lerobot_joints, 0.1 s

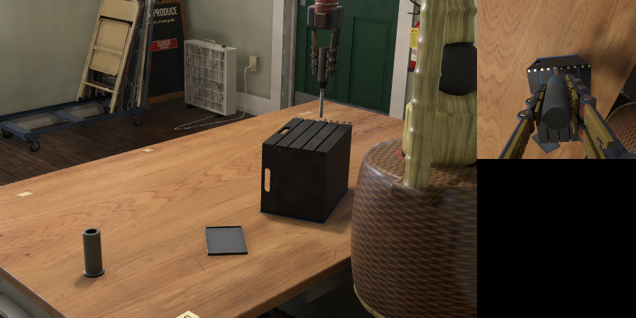R joints 25 13 28 86 0 54 -136, 563 -253 354, -1 0 -100, -94 -34 1, 30. Torso joints 311. Base. Camera -644 1264 778, 67 -66 -34, -70 -72 1
{"j1.pos": 25.5, "j2.pos": 12.9, "j3.pos": 27.6, "j4.pos": 85.6, "j5.pos": 0.1, "j6.pos": 53.8, "j7.pos": -135.6, "grip.pos": 23, "t1.pos": 311.3, "forward.pos": 0.0, "left.pos": 0.0, "turn_left.pos": 0.0}

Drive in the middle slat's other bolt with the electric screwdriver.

{"j1.pos": 26.0, "j2.pos": 12.0, "j3.pos": 27.6, "j4.pos": 86.3, "j5.pos": 0.0, "j6.pos": 53.9, "j7.pos": -136.1, "grip.pos": 12, "t1.pos": 311.4, "forward.pos": 0.0, "left.pos": 0.0, "turn_left.pos": 0.0}
